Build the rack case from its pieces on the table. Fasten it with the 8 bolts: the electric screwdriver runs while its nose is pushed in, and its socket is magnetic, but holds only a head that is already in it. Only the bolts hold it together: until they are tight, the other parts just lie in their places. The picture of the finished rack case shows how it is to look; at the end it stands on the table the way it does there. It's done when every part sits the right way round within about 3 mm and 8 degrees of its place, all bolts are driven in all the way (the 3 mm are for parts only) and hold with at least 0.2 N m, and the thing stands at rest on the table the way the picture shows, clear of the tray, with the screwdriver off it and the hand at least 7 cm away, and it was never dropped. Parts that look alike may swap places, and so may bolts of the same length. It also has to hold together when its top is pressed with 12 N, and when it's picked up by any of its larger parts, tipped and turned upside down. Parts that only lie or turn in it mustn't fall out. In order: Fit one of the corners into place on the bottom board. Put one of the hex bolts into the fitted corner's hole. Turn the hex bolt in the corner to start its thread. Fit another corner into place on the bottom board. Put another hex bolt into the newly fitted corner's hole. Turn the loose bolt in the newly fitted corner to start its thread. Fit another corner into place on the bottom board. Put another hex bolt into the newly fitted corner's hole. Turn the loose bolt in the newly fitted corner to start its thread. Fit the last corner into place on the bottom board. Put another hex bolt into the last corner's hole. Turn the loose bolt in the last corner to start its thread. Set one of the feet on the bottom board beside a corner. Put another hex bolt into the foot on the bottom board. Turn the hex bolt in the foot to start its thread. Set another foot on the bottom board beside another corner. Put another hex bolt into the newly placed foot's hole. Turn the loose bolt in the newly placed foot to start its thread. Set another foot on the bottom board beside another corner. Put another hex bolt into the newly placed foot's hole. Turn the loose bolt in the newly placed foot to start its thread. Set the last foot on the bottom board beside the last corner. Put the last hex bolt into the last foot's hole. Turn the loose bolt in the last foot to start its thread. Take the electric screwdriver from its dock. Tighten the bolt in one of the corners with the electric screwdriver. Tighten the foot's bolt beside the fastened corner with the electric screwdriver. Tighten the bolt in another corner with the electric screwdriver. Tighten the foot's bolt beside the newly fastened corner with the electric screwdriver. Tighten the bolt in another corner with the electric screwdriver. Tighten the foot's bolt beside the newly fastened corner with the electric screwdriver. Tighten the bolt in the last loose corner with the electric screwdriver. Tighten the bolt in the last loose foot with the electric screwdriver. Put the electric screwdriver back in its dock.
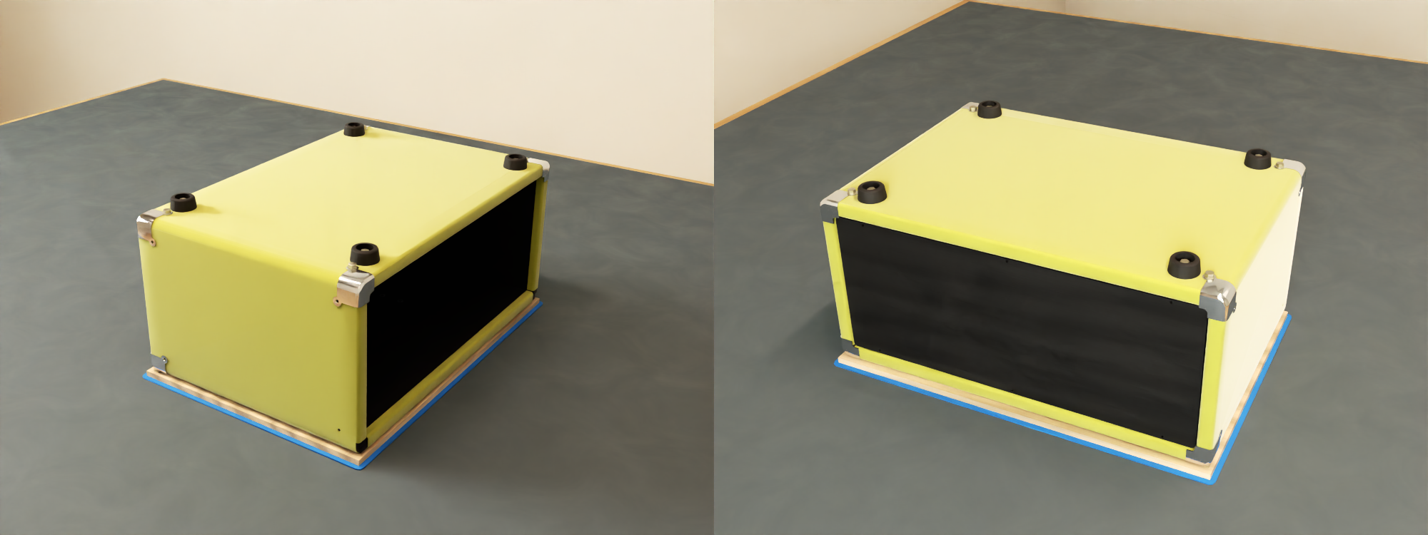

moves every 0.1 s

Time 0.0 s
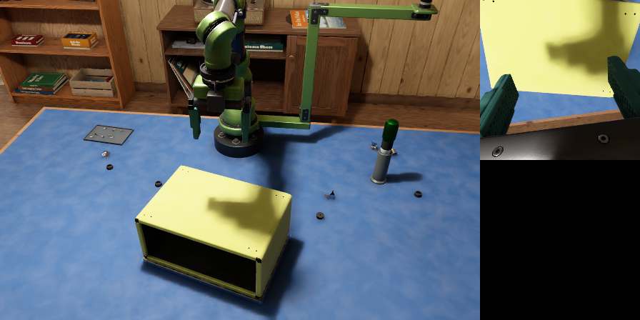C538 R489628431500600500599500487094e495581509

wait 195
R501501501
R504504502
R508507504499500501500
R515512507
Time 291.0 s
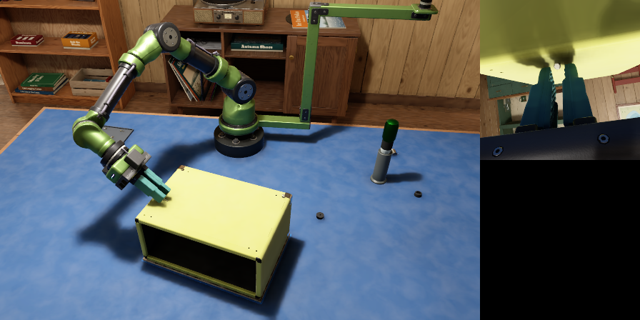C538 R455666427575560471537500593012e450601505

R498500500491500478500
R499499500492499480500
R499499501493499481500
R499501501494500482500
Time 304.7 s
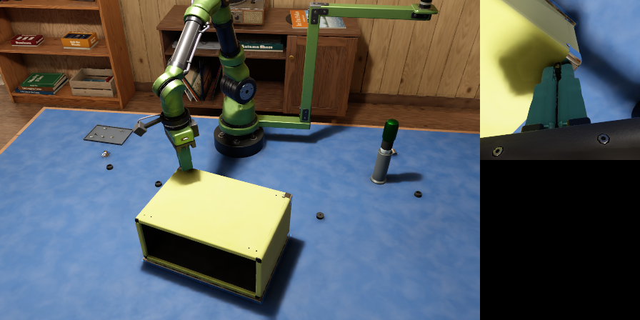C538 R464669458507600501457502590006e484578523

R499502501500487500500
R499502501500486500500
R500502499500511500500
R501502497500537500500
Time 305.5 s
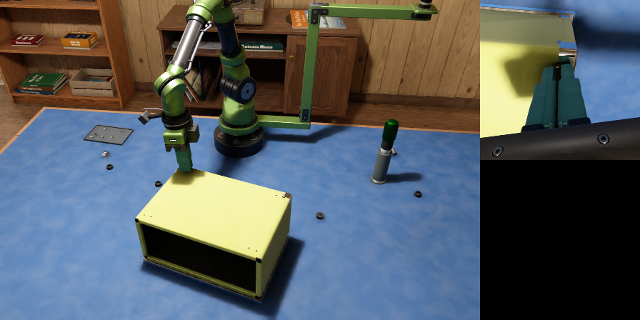C538 R465669456506600496523502597006e486577523

R497501497500550500500
R497501497500549500500
R496502498501549500500
R496502498501550499500
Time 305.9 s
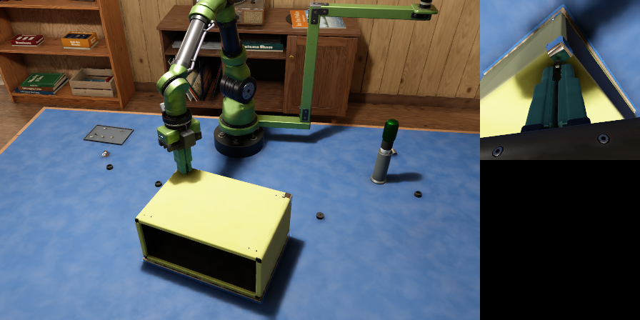C538 R463669454502600493582502557006e487577524

R496502499500550499500
R496502500500549500500
R496502501501549500500
R496502502501549500500
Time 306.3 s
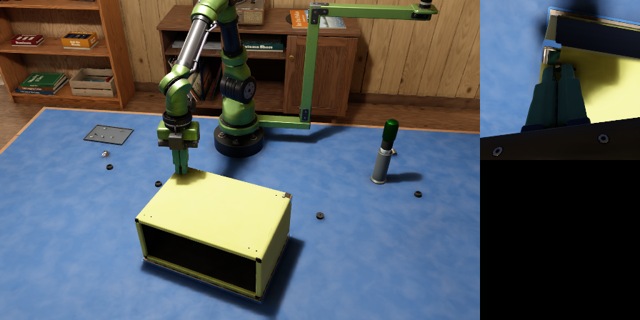C538 R461669454497600493599502486006e488577523

R496502502500549499500
R497502503500549499500
R497502504501549500500
R498502504501549500500
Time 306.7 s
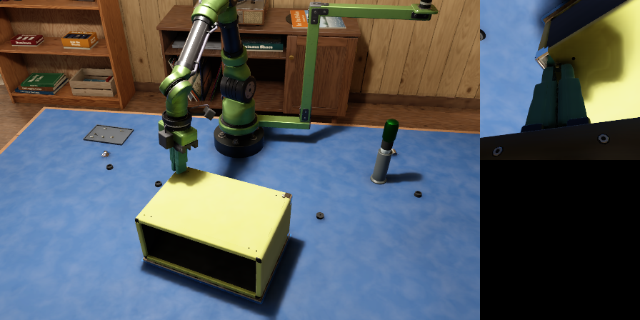C538 R459669455493600497564502423006e489577522

R498502505500550499500
R499502505500550499500
R500502505501549500500
R501501505501549500500
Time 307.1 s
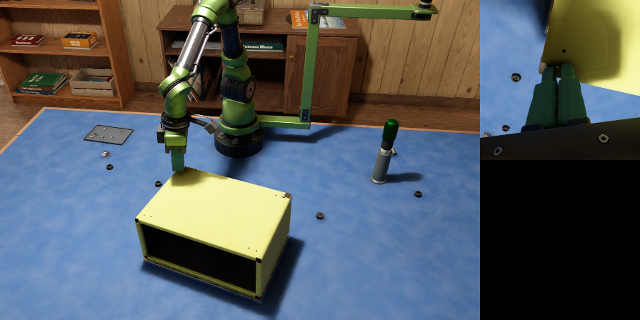C538 R459669457493600502496502400006e489578521

R501502505500549500500e496501498
R502502504500549500500
R503501504500549500500
R503501503500549500500
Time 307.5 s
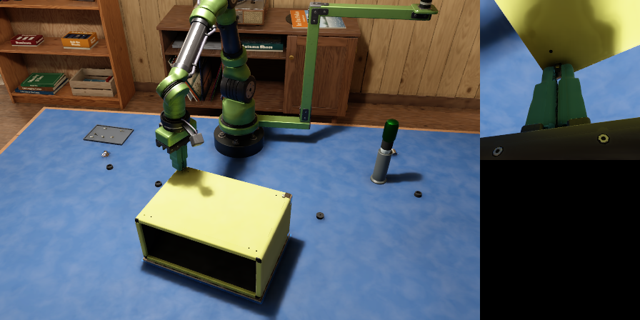C538 R460669459496600506430501429006e488578520

R504501502500549499500
R504501502501549499500
R504502501501549500500
R504502500500549500500
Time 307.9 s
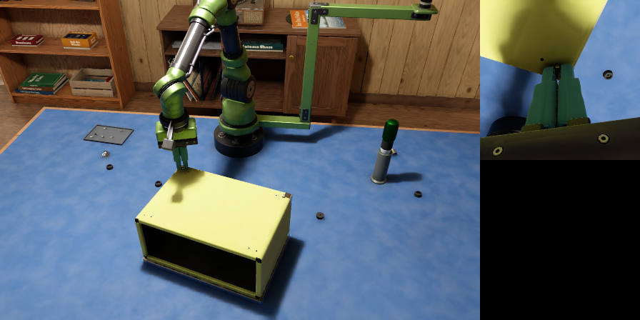C538 R462669459502600508400502495006e488578519

R504502499500549500500
R503502499500543500500
R502502499500524500500
R500501500500508500500
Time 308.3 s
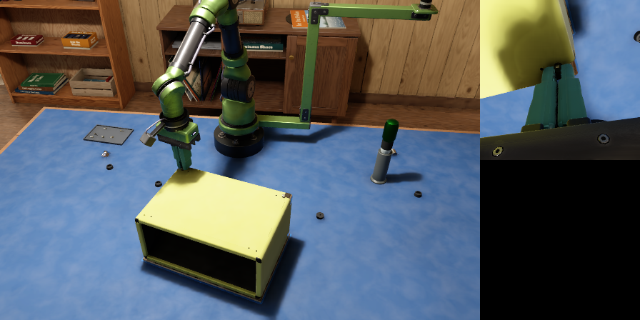C538 R463669459505600505413502549006e489578520

R500499500
R500497500
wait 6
R500498500
R500499500500499500515
R500499500500499500506
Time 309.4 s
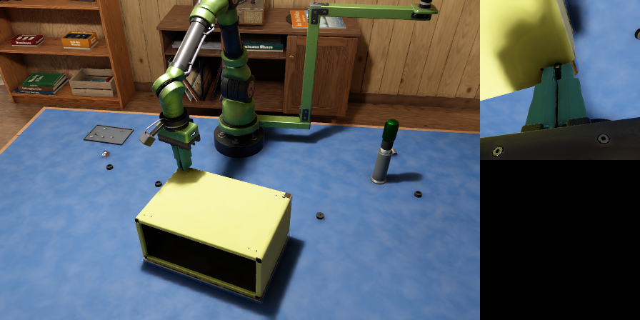C538 R463669459506600505414502551006e489578520

hold
hold
hold
R500500500
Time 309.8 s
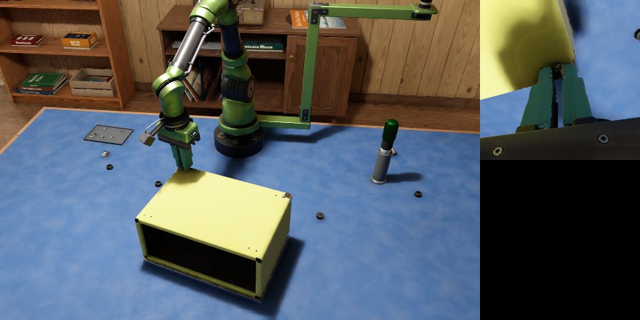C538 R463669459506600505414502551012e489578520

R500501500500499500500
R498501501500483500500
R497500501500463501500
R495499501500452501500
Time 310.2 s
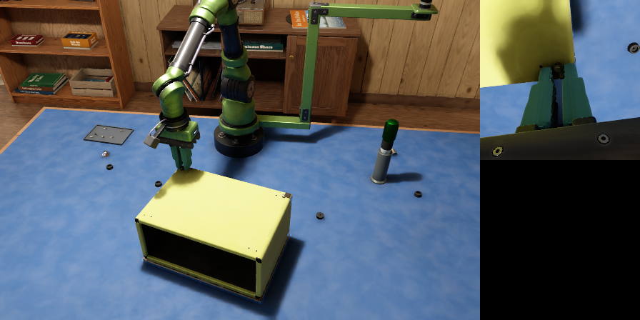C538 R462669459504600506403502526012e489578520

R495500500500450500500
R496501499500450500500
R496500499500449500500
R496500498500449500500
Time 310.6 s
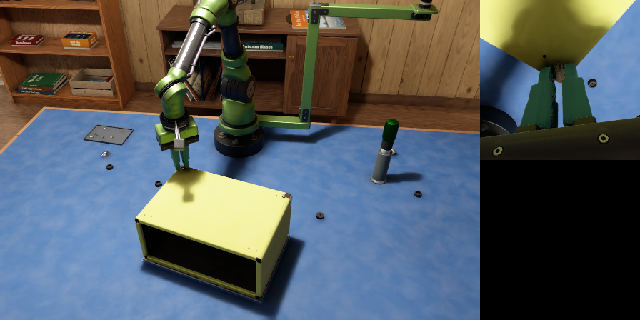C538 R460669459498600507412502452012e488578519

R496500498500450500500
R497500497500450500500
R498500496500449500500
R499500495500449500500
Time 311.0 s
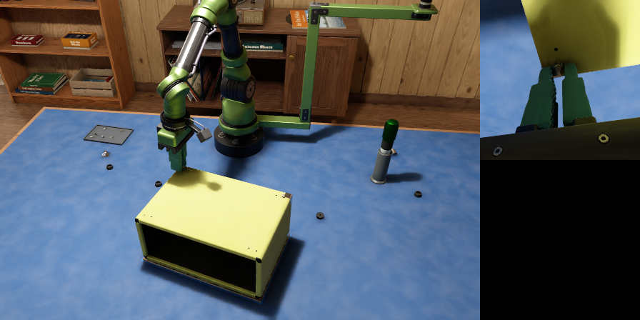C538 R459669458494600504469502405012e488578520

R499500495499450500500
R500500495499450500500
R501500495500450500500
R502500496500449501500
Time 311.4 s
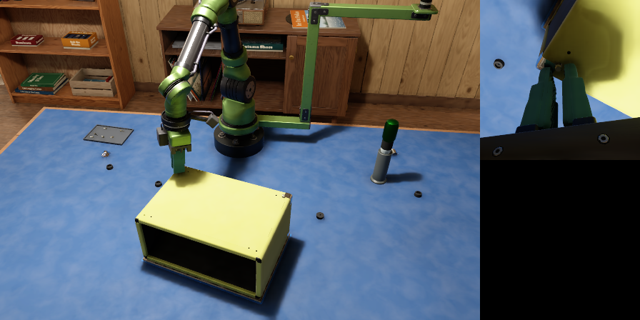C538 R459669455493600499543502410012e488577521

R503500496500449500500
R504499497500450500500
R504499498500450500500
R504500499500449500500
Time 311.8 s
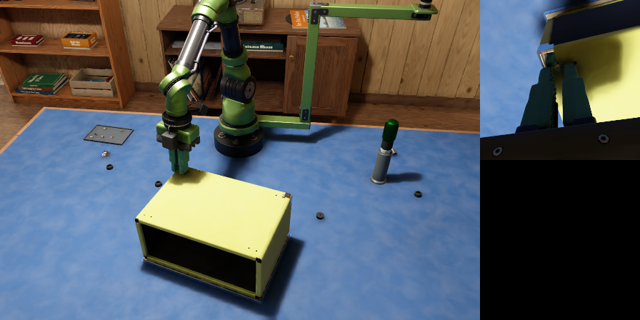C538 R461669454496600494593502464012e489577523

R505500499500449500500
R505500500499450500500
R504500501499451500488
R503500501500466500500e495500502
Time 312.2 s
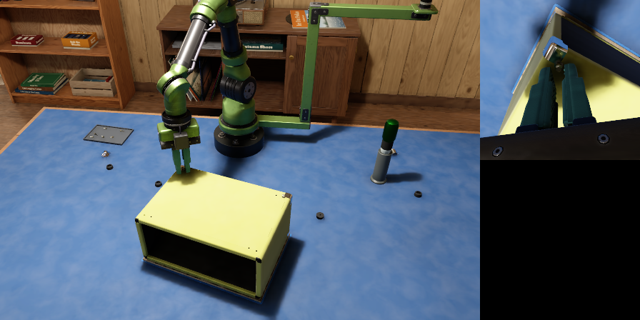C538 R463669454501600492592502538012e488577523

hold
R500500501500498500500
hold
hold
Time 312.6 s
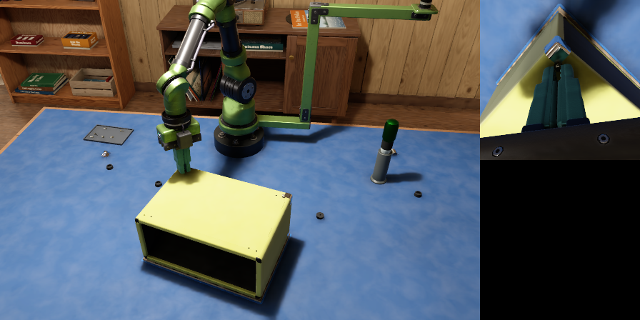C538 R463669454502600492587502549005e487577524

R500500500500501500500
R498500500500517500500
R496501499501537500500
R495501500501548500500
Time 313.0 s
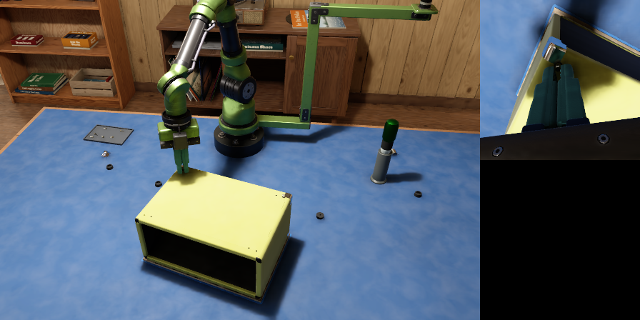C538 R462669454499600493599502515005e487577524

R495501500500550500500
R495501501500550500500
R496501502501551500500
R496501503501551500500
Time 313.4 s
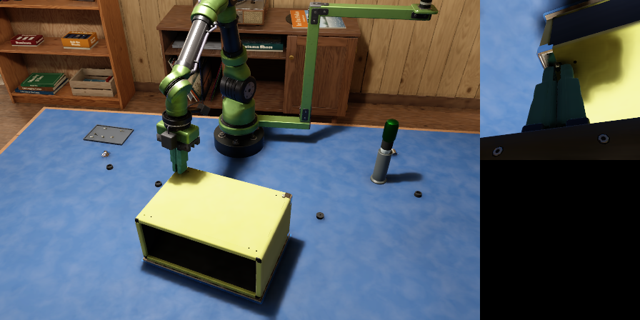C538 R460669454494600495582502442005e488577523

R497501504500551500500
R497501504500550500500
R498501505500550500500
R499501505500551500500
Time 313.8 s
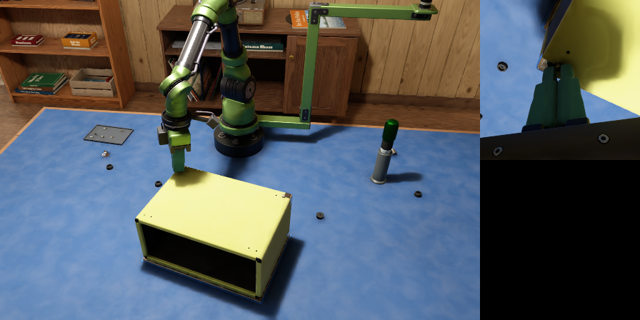C538 R459669456492600500520502402005e488577522

R500501505500551499500
R500501505501551499500
R501501504501551500500
R502501504500550500500
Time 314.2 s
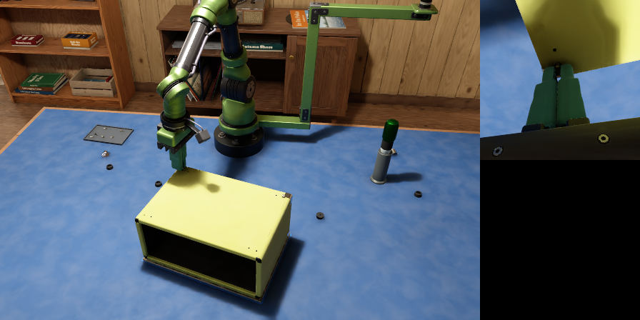C538 R459669458495600506446502416005e488578520

R503500504500550500500
R503500503500551500500
R503500502501551500500
R504500501501550500500
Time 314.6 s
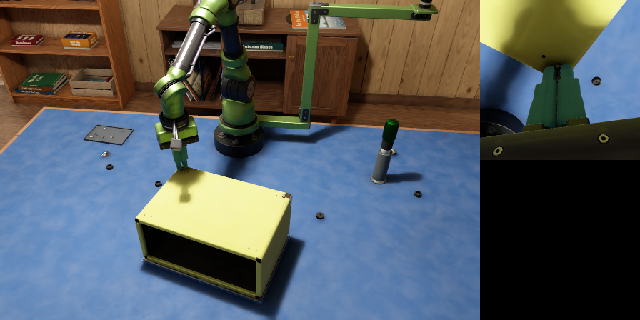C538 R461669459500600508403502476005e489578519

R504500500500550500500
R504500499500551500500
R504500499500550500500
R502501499500533500500
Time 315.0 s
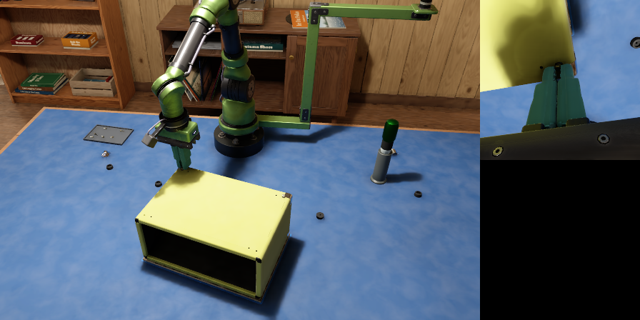C538 R463669459505600505411502546005e489578519

R501500499500513500500
R500499500
R500498500
R500497500
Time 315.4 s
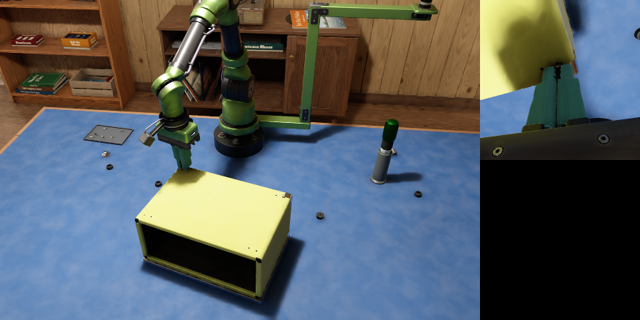C538 R463669459506600505414502551005e489578519

hold
hold
hold
hold
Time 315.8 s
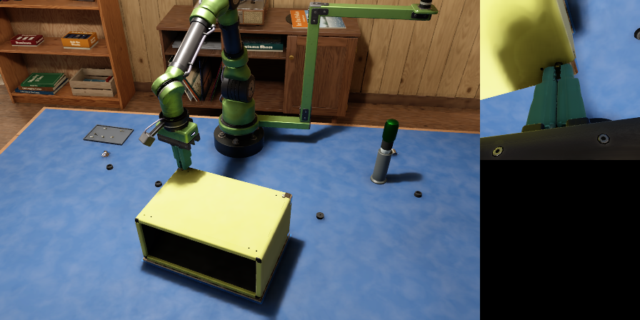C538 R463669459506600505414502551005e489578519

hold
R500498500
R500499500500500500514
R500500500500500500507
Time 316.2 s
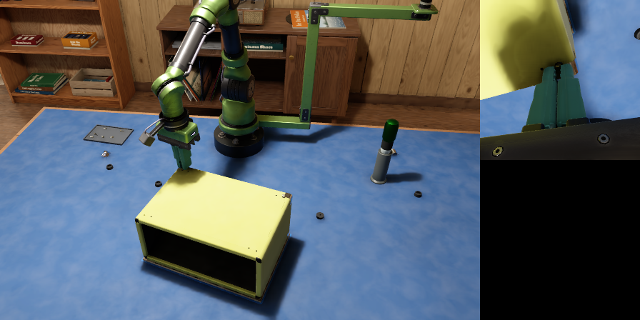C538 R463669459506600505414502551005e489578519

hold
hold
R500500500
hold
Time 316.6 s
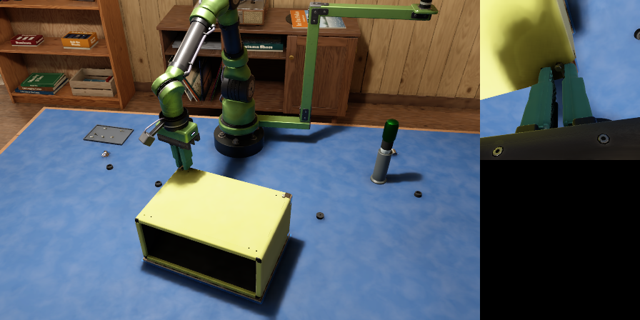C538 R463668459506600505414502551012e489578519

hold
R500499500
R500496500
R500493500
R500492500500500500508
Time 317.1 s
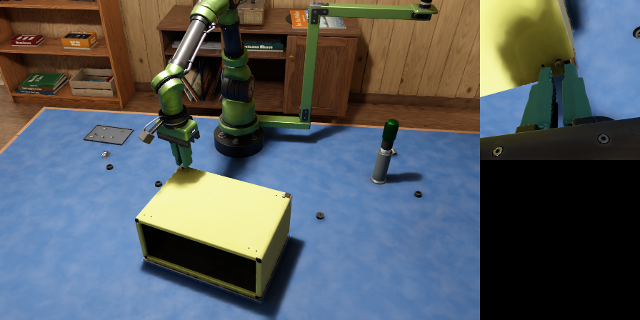C538 R463666459506600505414502551012e490578520

R501490501
R502487501
R501490501
R501496500
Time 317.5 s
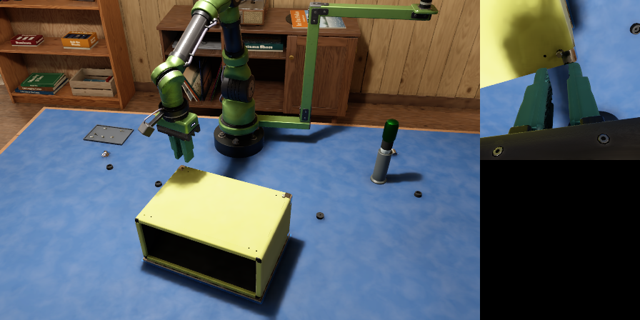C538 R464662459506600505414502551020e491577522

hold
R500500500
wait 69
R499499501
R496497502
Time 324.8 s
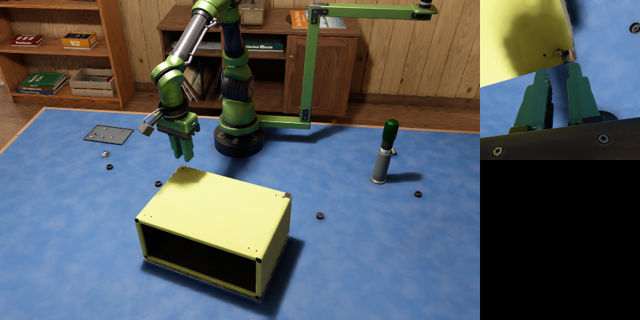C538 R463662460506600505414502551020e491577522

R491496504500499501500
R483498508501499501524
R473501513501499501500
R466506519502498501500
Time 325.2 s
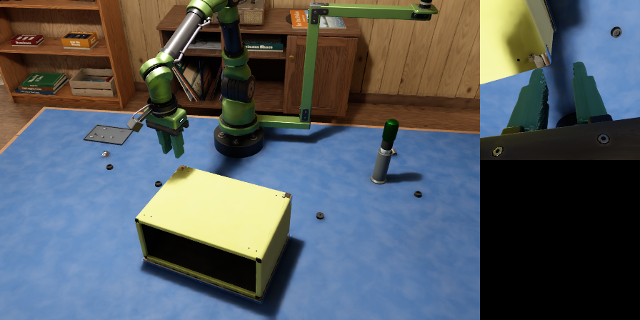C538 R454662464504600507413500550036e490577523

R462511525502498502500
R461514529502498502500
R461516532503498501500e487502499
R460518534503497501500
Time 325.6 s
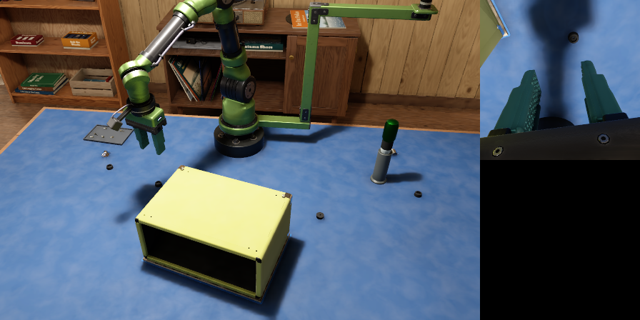C538 R438668477503599511412497547044e486578522

R460519536503497501500
R461518536503498500500
R460517535504498500500
R459517533504498499500
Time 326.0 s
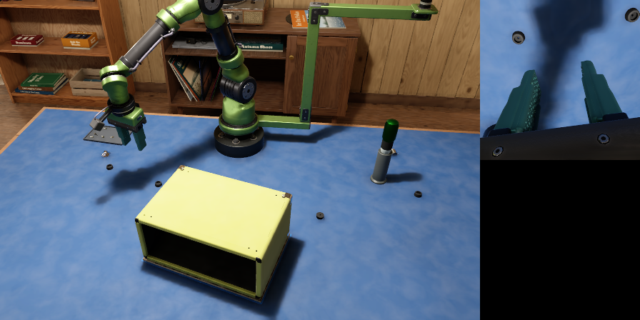C538 R420676493503599516410496543044e478580519

R459518531504498499500
R458518530503498499500
R457517530503498498500
R457516530503498498500
